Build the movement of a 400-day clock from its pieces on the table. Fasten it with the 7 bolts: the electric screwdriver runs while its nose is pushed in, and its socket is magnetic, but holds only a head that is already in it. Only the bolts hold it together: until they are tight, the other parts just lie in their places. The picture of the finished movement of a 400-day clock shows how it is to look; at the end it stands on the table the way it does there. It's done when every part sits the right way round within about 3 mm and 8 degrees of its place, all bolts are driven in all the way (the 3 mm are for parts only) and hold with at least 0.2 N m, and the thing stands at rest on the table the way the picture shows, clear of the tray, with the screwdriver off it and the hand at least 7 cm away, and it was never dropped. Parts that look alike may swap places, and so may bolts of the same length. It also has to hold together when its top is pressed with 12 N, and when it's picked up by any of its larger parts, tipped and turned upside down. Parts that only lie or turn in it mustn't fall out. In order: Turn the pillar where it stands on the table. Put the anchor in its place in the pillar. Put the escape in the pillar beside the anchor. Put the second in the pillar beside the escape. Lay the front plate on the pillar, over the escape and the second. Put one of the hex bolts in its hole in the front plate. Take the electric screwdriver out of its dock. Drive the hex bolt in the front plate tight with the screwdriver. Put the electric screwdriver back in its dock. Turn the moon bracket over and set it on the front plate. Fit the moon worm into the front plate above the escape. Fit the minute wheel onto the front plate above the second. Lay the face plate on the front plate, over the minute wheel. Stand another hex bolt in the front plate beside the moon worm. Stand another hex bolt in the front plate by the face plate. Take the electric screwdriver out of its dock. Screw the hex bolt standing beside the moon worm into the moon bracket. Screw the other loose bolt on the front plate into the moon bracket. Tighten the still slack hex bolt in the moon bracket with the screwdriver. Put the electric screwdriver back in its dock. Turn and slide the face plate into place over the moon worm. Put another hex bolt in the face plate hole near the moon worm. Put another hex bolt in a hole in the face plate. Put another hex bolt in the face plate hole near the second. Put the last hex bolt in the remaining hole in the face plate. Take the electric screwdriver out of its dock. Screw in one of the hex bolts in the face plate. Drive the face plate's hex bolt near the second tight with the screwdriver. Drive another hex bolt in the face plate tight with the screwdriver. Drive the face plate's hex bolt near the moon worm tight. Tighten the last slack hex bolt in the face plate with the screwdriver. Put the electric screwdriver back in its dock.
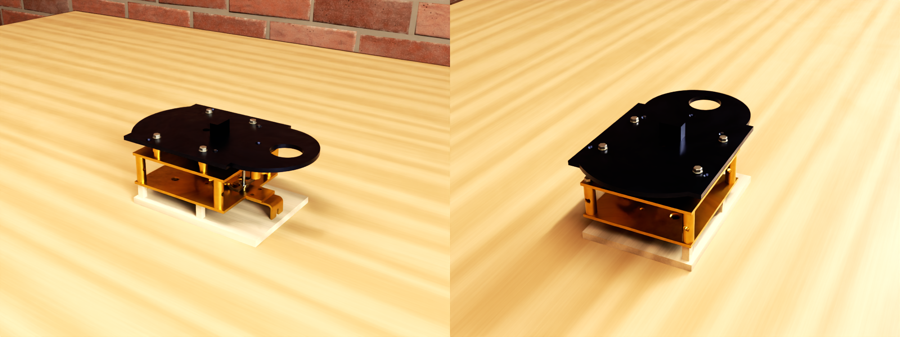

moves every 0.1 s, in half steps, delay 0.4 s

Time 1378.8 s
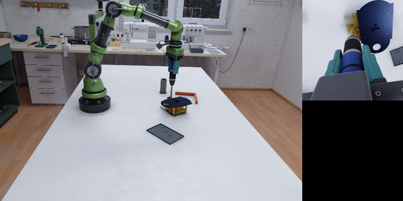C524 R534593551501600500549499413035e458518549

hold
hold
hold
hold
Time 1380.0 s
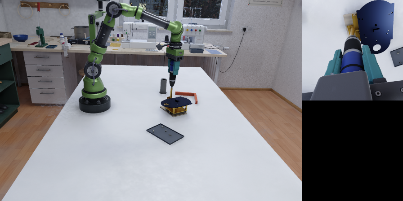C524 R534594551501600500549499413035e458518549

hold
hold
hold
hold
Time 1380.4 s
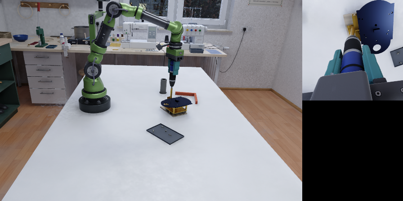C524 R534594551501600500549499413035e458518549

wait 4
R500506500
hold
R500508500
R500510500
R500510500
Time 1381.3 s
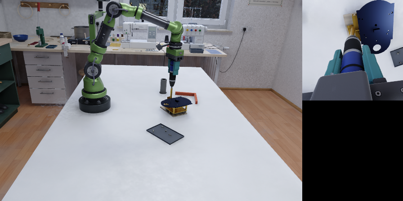C524 R534594551501600500549499413035e458518549

R500510500
hold
hold
hold
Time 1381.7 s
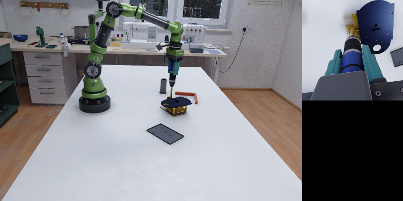C524 R534594551501600500549500413035e459518549

hold
R499508502
hold
R500510500
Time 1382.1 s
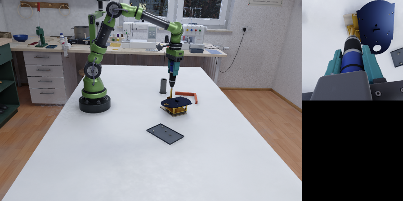C524 R534595551501600500549500413035e459518549

hold
R500508500
hold
hold
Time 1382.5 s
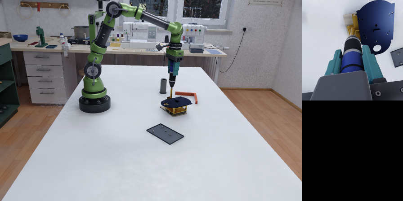C524 R534595551501600500549499413035e459518549

hold
hold
R500508500
hold
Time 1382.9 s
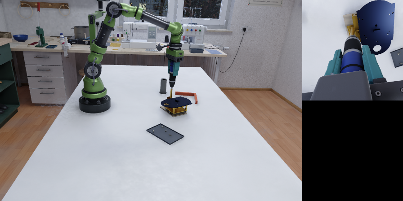C524 R534595551501600500549500413035e459518549

hold
R500510500
hold
hold
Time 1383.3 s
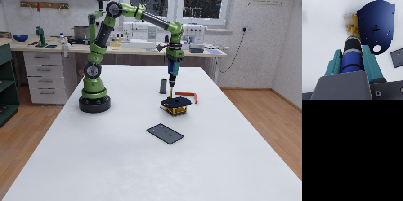C524 R534595551501600500550500413035e459518549

hold
hold
hold
hold
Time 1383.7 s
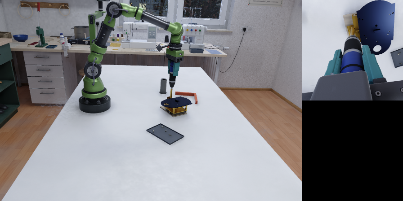C524 R534595551501600500549500413035e459518549

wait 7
R499506502
R499500502500496500500
R498496499501494498500
R495498496502494497500
R491500496505494494500
R483500493508496486500
R477500488510498483500
R475500487511500481500
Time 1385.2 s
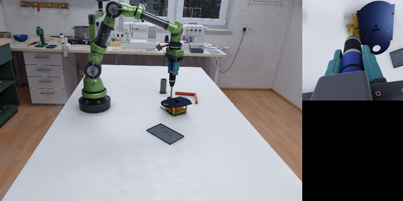C524 R533594551502600501552500415035e457517549

R479500488510500483500
R491498496505500494500
R505494504499500504500
R513492509493500513500
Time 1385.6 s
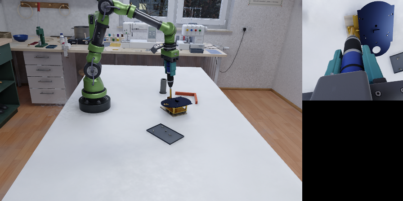C524 R529595548514599507553498415035e447514546

R519490511491500516500
R521488512491500516500
R521490512491500516500
R514494508495500511500
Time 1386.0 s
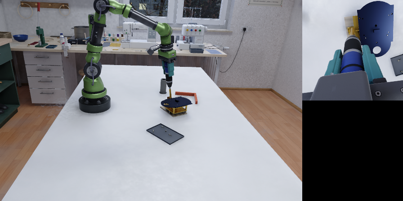C524 R529594549513599507553499416035e448514546

hold
hold
R500498500
hold
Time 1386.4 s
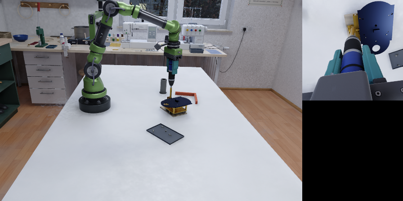C524 R533593551502600501554500416035e457517548

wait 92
R500492500
R500478500
R498468499500502500500
R489470495499508502500
R483478493497510500500
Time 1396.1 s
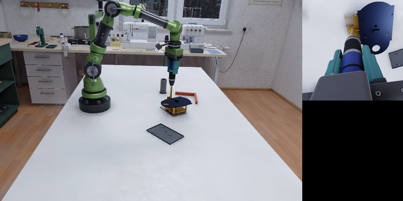C524 R533592551502600501554500416035e457517548

R488486496
hold
hold
hold
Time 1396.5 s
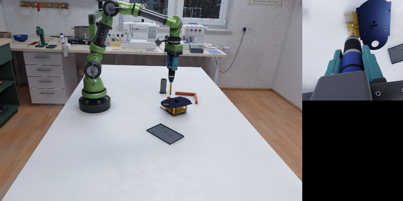C524 R531587550502600500550499413035e454516548

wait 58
R500504500
R501516498
R501524498
R498526499
R497520500
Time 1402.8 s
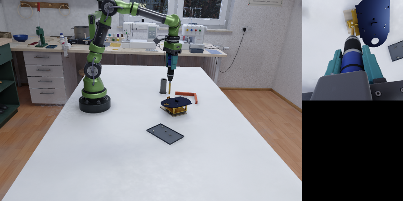C524 R530586550502600500549499413035e453516548

R500508500
R500500500
hold
hold
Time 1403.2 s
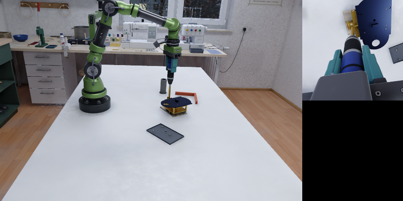C524 R530592550502600500549499413035e454516548

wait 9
R500500500
R500506500
R500512500
R500510500
hold
hold
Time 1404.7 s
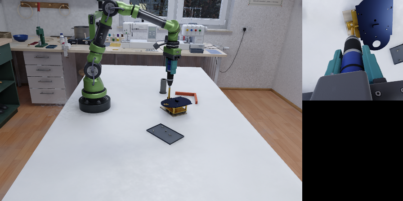C524 R530593550502600500549499413035e455516548

hold
hold
hold
hold
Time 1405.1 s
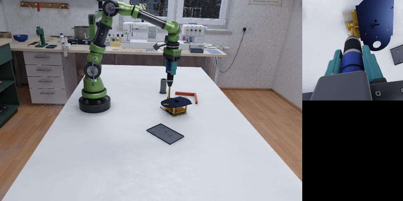C524 R530594550502600500549499413035e455516548

hold
hold
hold
R500506500
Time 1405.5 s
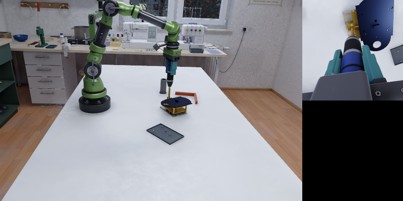C524 R530594550502600500549499413035e455516548

R500508500
R500510500
R500510500
R500510500
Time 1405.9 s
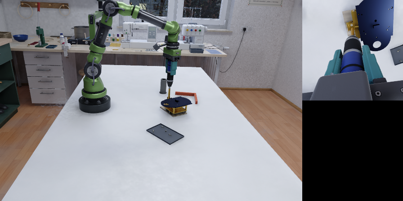C524 R530594550502600500549499413035e455516548

R500510500
R500510500
hold
R500510500
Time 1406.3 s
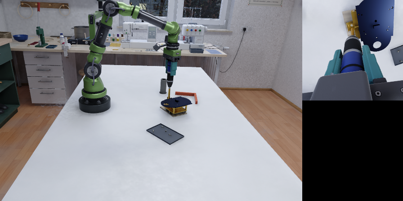C524 R530594550502600500549499413035e455516548

hold
hold
hold
R500510500
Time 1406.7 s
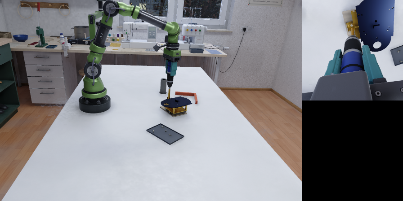C524 R530595550502600499549499413035e455516548

hold
hold
hold
R498510499
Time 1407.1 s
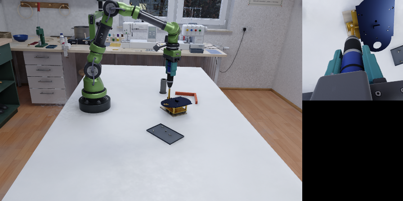C524 R530595550502600499549499413035e455517548

hold
hold
hold
hold
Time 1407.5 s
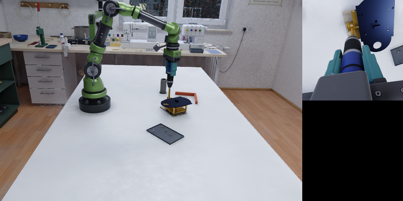C524 R530595550502600499549499413035e455517548

hold
R499510502
hold
hold
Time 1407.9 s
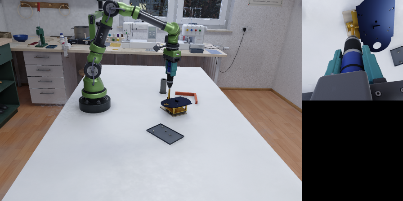C524 R530595550502600500550499413035e455516548

hold
hold
hold
hold
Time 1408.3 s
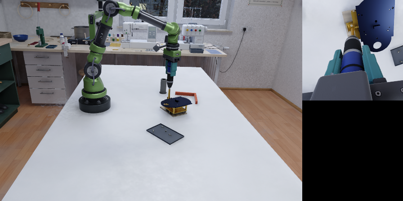C524 R530595550502600499549499413035e455516548

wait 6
R500508500
R500500500500496500500
R498492499501494498500
R494494495504494495500
R490498493506494492500
R483498490507496487500
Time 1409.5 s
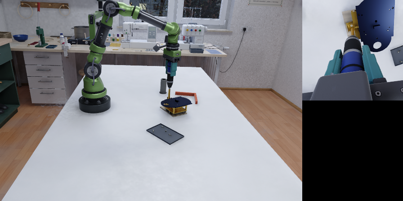C524 R531595550502600499550499414035e455516548

R477498488510498483500
R473498486511500481500
R479498488509500484500
R491494496504500495500
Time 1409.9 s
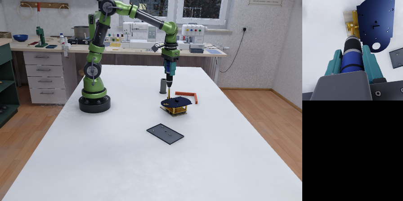C524 R528594548508600503554498416035e450515547

R503492502498500506500
R514490508495500511500
R520490510492500514500
R523490512489500515500
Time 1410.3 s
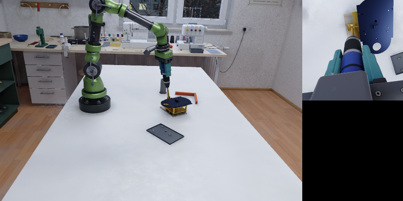C524 R524595546518598509554498416035e441513545

R521492512489500515500
R514496508493500510500
hold
R500498500
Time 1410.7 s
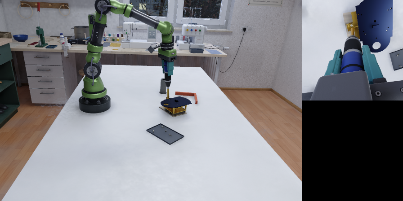C524 R528593548508600503554499416035e449515547

hold
hold
hold
hold
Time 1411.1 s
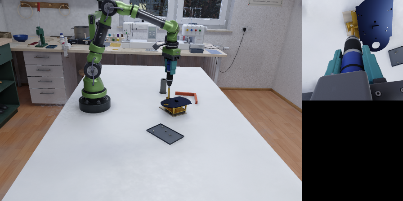C524 R530593549503600500554499416035e453516548

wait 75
R500496500
R500490500
R501480506
R500472517500498500500
R498470540500494500500
R497476569500490500500
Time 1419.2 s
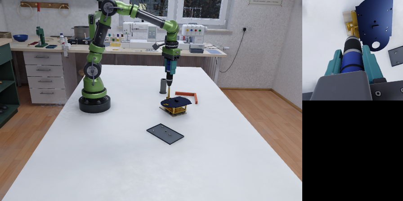C524 R529592549503600500554499416035e453516548

R498480595500488500500
R498482605499486502500
R497482606500486503500
R494484604502486501500
